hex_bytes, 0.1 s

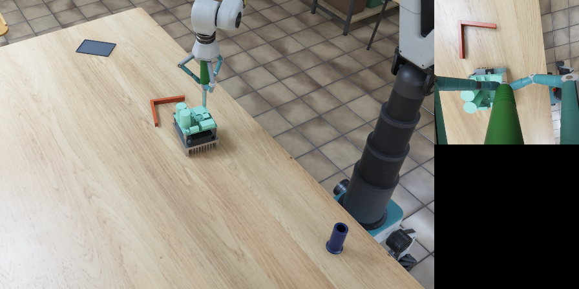R -25 978 1203, 0 100 3, 98 1 -19, 21, tips 0 -19 165, 13 5 164, -16 7 166. Base. Camera 1141, 1 72 69, 100 -1 0

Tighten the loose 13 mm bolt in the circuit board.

80280780480880B80CF6B800800800800800800800800800800800800
